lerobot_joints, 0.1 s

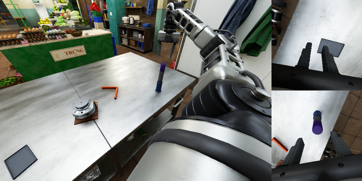R joints 104 84 -79 63 -100 112 47, 341 -637 289, 1 1 -100, -94 -34 -1, 60. L joints 98 46 -100 99 -85 86 -27, 460 211 172, 0 0 -100, 98 18 0, 24. Torso joints 382. Base. Head -50 40. Camera 95 -65 504, 49 -59 -64, -77 -64 0
{"right_j1.pos": 103.5, "right_j2.pos": 83.8, "right_j3.pos": -78.8, "right_j4.pos": 62.9, "right_j5.pos": -100.0, "right_j6.pos": 112.1, "right_j7.pos": 47.4, "right_grip.pos": 55, "left_j1.pos": 98.0, "left_j2.pos": 46.3, "left_j3.pos": -99.6, "left_j4.pos": 99.2, "left_j5.pos": -85.5, "left_j6.pos": 85.6, "left_j7.pos": -27.4, "left_grip.pos": 22, "t1.pos": 381.7, "forward.pos": 0.0, "left.pos": 0.0, "turn_left.pos": 0.0, "pan.pos": -50.0, "tilt.pos": 40.0}

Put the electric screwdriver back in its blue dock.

{"right_j1.pos": 103.9, "right_j2.pos": 83.5, "right_j3.pos": -78.6, "right_j4.pos": 62.6, "right_j5.pos": -100.4, "right_j6.pos": 112.7, "right_j7.pos": 47.3, "right_grip.pos": 55, "left_j1.pos": 97.8, "left_j2.pos": 46.3, "left_j3.pos": -99.7, "left_j4.pos": 99.3, "left_j5.pos": -85.6, "left_j6.pos": 85.4, "left_j7.pos": -27.4, "left_grip.pos": 22, "t1.pos": 381.8, "forward.pos": 0.0, "left.pos": 0.1, "turn_left.pos": 0.0, "pan.pos": -49.9, "tilt.pos": 40.0}
